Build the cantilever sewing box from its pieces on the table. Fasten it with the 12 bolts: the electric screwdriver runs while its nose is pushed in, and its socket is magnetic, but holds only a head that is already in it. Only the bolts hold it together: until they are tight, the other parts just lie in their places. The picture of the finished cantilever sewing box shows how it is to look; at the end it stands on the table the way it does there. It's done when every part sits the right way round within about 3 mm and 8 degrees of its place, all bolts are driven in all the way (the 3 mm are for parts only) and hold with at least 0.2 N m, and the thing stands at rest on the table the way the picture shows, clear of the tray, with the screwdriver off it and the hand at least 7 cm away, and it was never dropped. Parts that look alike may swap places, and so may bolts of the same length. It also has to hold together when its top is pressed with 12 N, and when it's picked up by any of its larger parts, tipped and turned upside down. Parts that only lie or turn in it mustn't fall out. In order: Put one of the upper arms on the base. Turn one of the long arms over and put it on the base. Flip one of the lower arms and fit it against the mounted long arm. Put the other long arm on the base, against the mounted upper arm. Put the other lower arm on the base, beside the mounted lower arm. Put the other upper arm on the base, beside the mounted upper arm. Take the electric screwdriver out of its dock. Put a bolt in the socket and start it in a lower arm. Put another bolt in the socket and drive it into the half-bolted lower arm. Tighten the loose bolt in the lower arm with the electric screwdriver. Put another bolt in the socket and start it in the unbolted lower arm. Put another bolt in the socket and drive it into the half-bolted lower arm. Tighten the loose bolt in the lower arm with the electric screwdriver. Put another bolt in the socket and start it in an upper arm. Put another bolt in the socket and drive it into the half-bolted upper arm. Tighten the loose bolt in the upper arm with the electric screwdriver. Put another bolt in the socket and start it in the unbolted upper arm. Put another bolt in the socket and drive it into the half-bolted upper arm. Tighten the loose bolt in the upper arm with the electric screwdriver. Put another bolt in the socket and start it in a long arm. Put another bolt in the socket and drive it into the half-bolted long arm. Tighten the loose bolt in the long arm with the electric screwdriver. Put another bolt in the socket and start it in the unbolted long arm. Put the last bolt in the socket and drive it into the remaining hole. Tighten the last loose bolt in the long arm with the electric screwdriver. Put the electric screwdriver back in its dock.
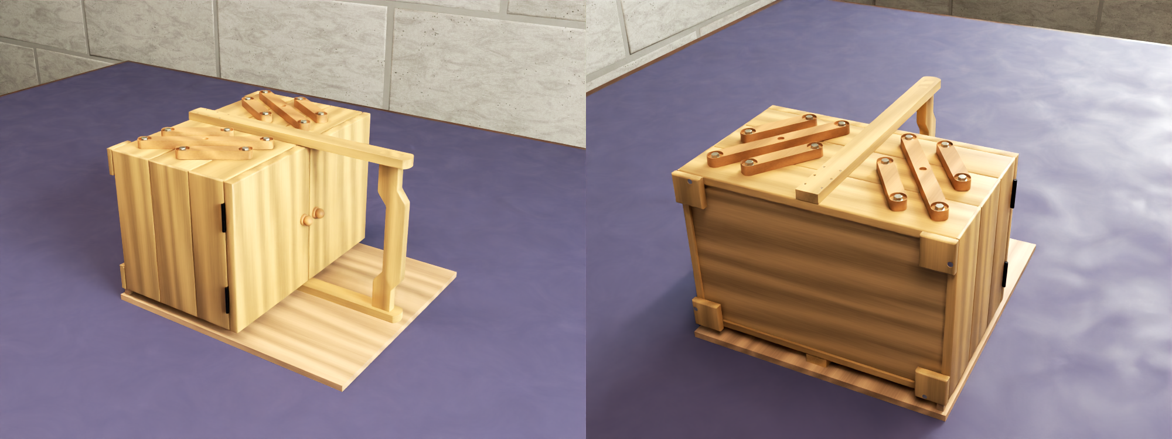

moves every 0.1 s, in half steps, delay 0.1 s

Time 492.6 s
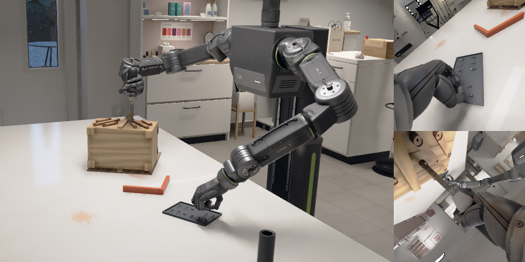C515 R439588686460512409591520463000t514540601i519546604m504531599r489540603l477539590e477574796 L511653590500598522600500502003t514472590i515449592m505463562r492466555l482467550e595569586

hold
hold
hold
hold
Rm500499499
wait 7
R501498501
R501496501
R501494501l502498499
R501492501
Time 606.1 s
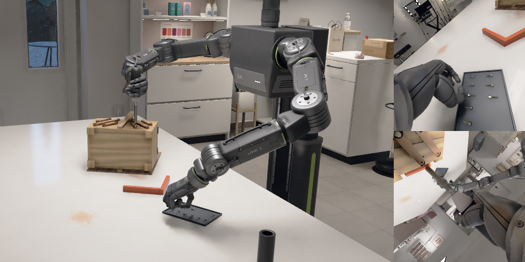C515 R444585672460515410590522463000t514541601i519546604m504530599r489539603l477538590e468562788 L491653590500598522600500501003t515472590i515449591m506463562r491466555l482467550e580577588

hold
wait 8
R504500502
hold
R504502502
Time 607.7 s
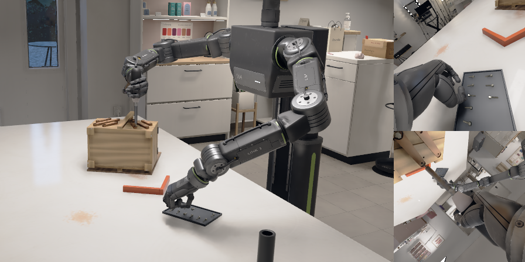C515 R444586672460515410590522463000t514541601i519546604m504530599r489539603l477538590e468562788 L491653590500598522600500501003t515472590i515449591m506463562r491466555l482467550e580577588

R501500501
hold
hold
hold
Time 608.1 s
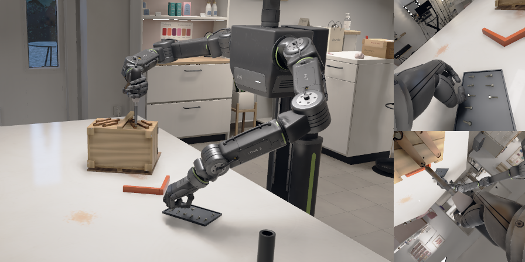C515 R444586672460515410591522464000t514541601i519546604m504530599r489539603l477538590e468562788 L491653590500598522600500501003t515472590i515449591m506463562r491466555l482467550e580577588

hold
R501496501
R501492501
hold
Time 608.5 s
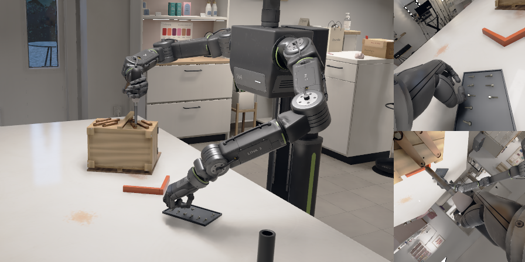C515 R444586672460515410591522464000t514541601i519546604m504530599r489539603l477538590e468562788 L491653590500597522600500501003t515472590i515449591m506463562r491466555l482467550e580577588

hold
hold
hold
hold
hold
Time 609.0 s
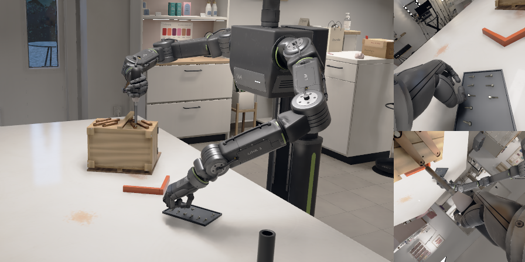C515 R444585672460515410590522463000t514541601i519546604m504530599r489539603l477538590e468562788 L491653590500598522600500501003t515472590i515449591m506463562r491466555l482467550e580577588

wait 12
R501500501
R501502501
R503502503
R503502503
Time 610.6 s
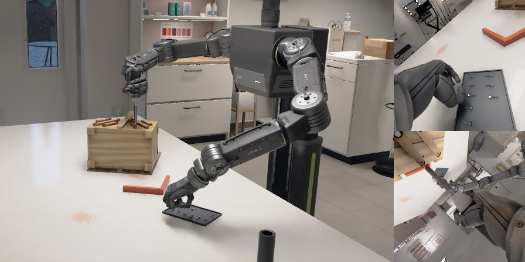C515 R444586672460515410590522463000t514541601i519546604m504530599r489539603l477538590e468562788 L491653590500598522600500501003t515472590i515449591m506463562r491466555l482467550e580577588

hold
hold
R501500501
hold
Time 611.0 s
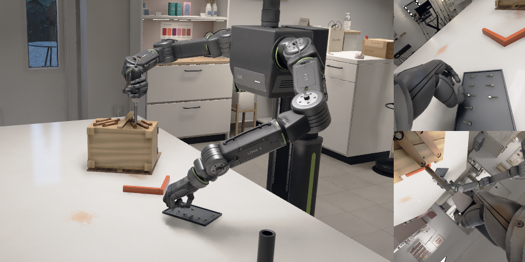C515 R444586672460515410590522463000t514541601i519546604m504530599r489539603l477538590e468562788 L491653590500598522600500501003t515472590i515449591m506463562r491466555l482467550e580577588

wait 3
R501498501
R501494501
R501492501
hold
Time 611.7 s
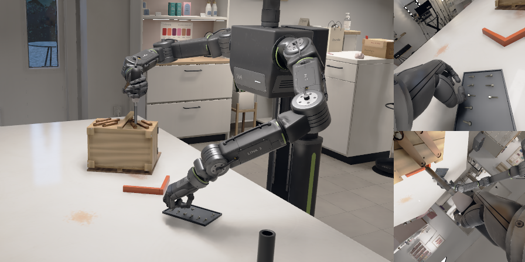C515 R444586672460515410591522464000t514541601i519546604m504530599r489539603l477538590e468562788 L491653590500597522600500501003t515472590i515449591m506463562r491466555l482467550e580577588

hold
hold
hold
hold
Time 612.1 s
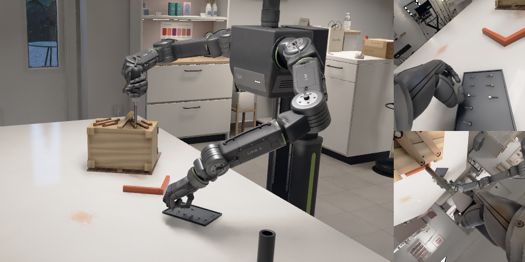C515 R444585672460515410590522463000t514541601i519546604m504530599r489539603l477538590e468562788 L491653590500598522600500501003t515472590i515449591m506463562r491466555l482467550e580577588

hold
hold
hold
hold
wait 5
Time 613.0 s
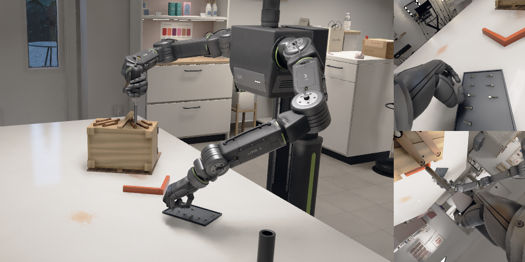C515 R444585672460515410590522463000t514541601i519546604m504530599r489539603l477538590e468562788 L491653590500598522600500501003t515472590i515449591m506463562r491466555l482467550e580577588

hold
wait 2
R504500502
hold
R504502502
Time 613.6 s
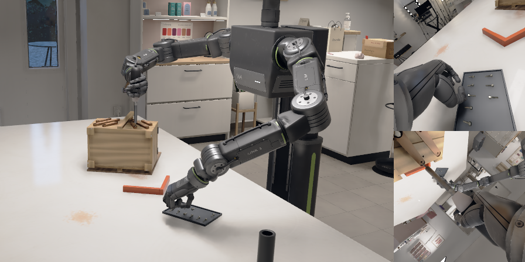C515 R444586672460515410590522463000t514541601i519546604m504530599r489539603l477538590e468562788 L491653590500598522600500501003t515472590i515449591m506463562r491466555l482467550e580577588

R504502502
Rl500499499
R503502500
hold
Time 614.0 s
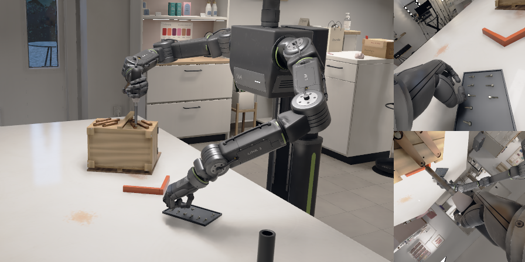C515 R444586672460515410590522463000t514541601i519546604m504530599r489539603l478538590e468562788 L491653590500598522600500501003t515472590i515449591m506463562r491466555l482467550e580577588

hold
hold
Rt505516493
hold
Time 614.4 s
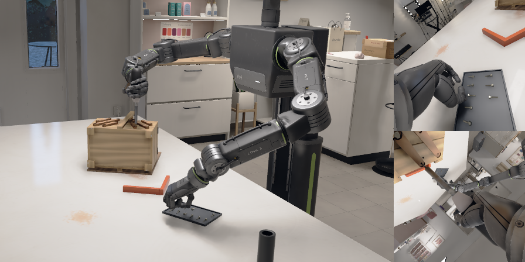C515 R444586672460515410590522463000t514541601i519546604m504530599r489539603l477538590e468562788 L491653590500597522600500501003t515472590i515449591m506463562r491466555l482467550e580577588

Rt505516492
R503498503
R503494503
R503492503
Rt505516492
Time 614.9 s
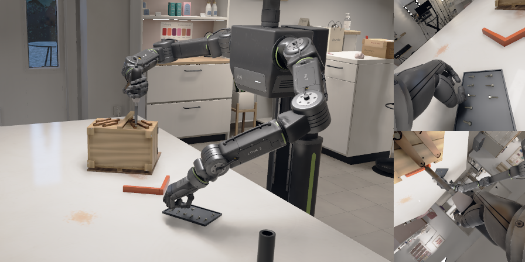C515 R444586672460515410591522464000t514541601i519546604m504530599r489539603l478538590e468562788 L491653590500597522600500501003t515472590i515449591m506463562r491466555l482467550e580577588

R501492501i498483491
hold
hold
Ri499484492l499499500
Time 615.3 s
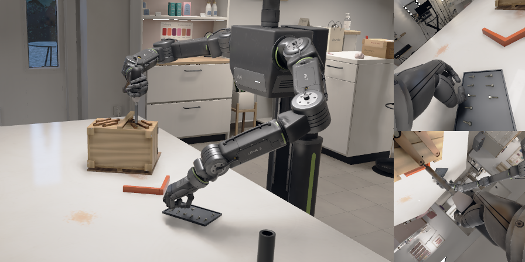C515 R444585672460515410590522463000t514541601i517546604m504530599r489539603l478538590e468562788 L491653590500598522600500501003t515472590i515449591m506463562r491466555l482467550e580577588

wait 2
Ri499483491
hold
Ri499483492
Ri500484492
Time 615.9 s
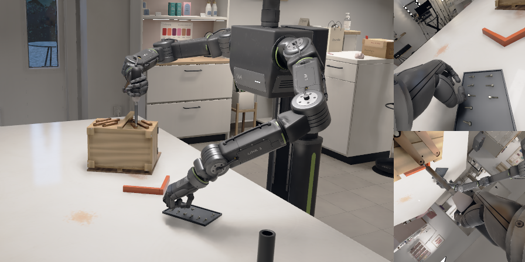C515 R444585672460515410590522463000t514541601i516547604m504530599r489539603l477539590e468562788 L491653590500598522600500501003t515472590i515449591m506463562r491466555l482467550e580577588

hold
Ri499482491
Ri496482490
Rt504515493i497482491
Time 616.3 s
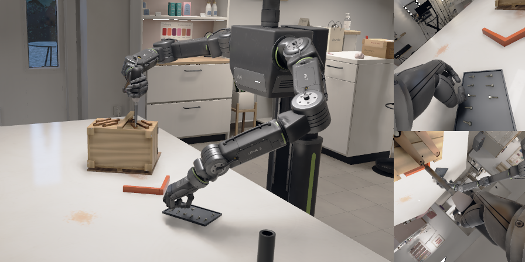C515 R444585672460515410590522463000t514541601i518546604m504530599r489539603l477539590e468562788 L491653590500598522600500501003t515472590i515449591m506463562r491466555l482467550e580577588

Ri499483492
hold
R503498503t505516492
R503500503
R503502503
R501502501
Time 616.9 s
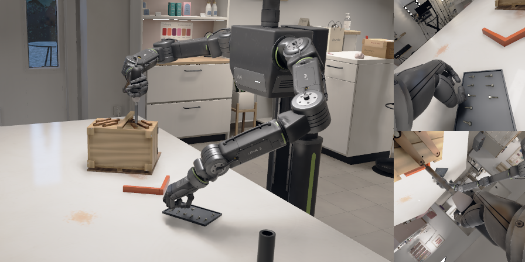C515 R444586672460515410590522463000t514541601i518547604m504530599r489539603l477539590e468562788 L491653590500598522600500501003t515472590i515449591m506463562r491466555l482467550e580577588

R501502501
R501502501
hold
hold
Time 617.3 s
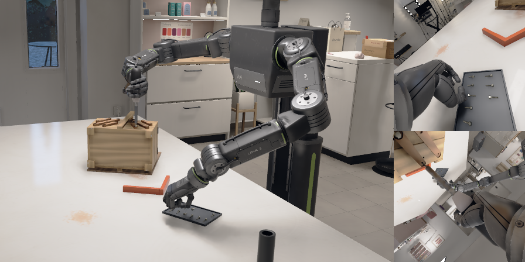C515 R444586672460515410590522463000t514541601i518547604m504530599r489539603l477539590e468562788 L491653590500598522600500501003t515472590i515449591m506463562r491466555l482467550e580577588

hold
hold
hold
hold
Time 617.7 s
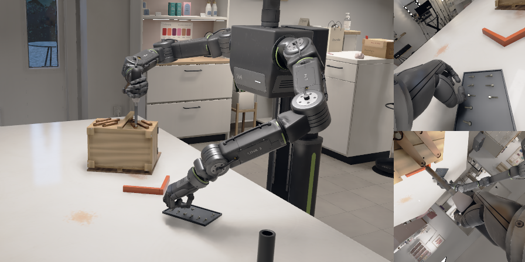C515 R444586672460515410591522463000t514541601i518546604m504530599r489539603l477539590e468562788 L491653590500598522600500501003t515472590i515449591m506463562r491466555l482467550e580577588

hold
R501496501
R501492501t504515492
hold
Rt504515493i499482491
hold
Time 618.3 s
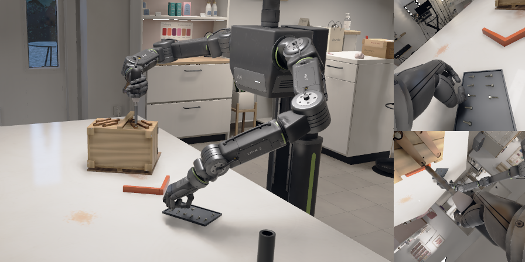C515 R444586672460515410590522463000t514541601i518547604m504530599r489539603l477539590e468562788 L491653590500597522600500501003t515472590i515449591m506463562r491466555l482467550e580577588

Ri499483491
Ri501484492
Rt504516492
Ri500484493l499499500
